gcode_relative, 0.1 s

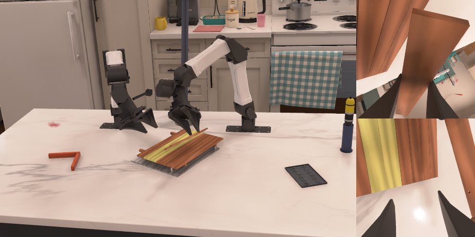R 440 -47 924, 10 51 -86, 28 81 51, 55. L 362 108 877, 74 30 -60, 12 82 56, 34. Camera 2036 417 1634, -90 -20 -38, -19 98 -6

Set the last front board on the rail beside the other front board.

T1 G91 G1 X0.4 Y14.8 Z3.3 A1.5 B-0.7 C1.2 S55.5
T2 G91 G1 X-11.7 Y-11.4 Z2.3 A1.5 B-1.3 C-2.3 S29.4
